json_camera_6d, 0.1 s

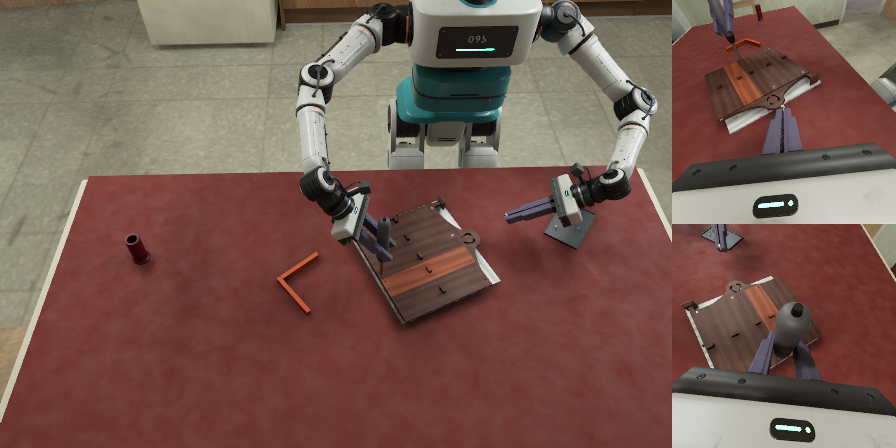R 125 63 1328, 64 58 50, -25 77 -58, 31. L 463 -17 1454, -83 30 47, 6 -79 61, 2. Base. Camera 1235, -2 -61 -79
{"right": {"position": [0.125, 0.063, 1.328], "rotation": [0.723, -0.254, -0.642, -0.247, 0.773, -0.584], "gripper": 0.031}, "left": {"position": [0.463, -0.017, 1.454], "rotation": [-0.555, -0.534, -0.638, 0.056, -0.789, 0.612], "gripper": 0.002}, "base": [0.000, 0.000, 0.000]}

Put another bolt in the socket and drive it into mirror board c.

{"right": {"position": [0.125, 0.067, 1.333], "rotation": [0.723, -0.254, -0.642, -0.247, 0.773, -0.584], "gripper": 0.000}, "left": {"position": [0.459, -0.016, 1.453], "rotation": [-0.520, -0.527, -0.673, 0.003, -0.789, 0.615], "gripper": 0.005}, "base": [0.000, 0.000, 0.000]}
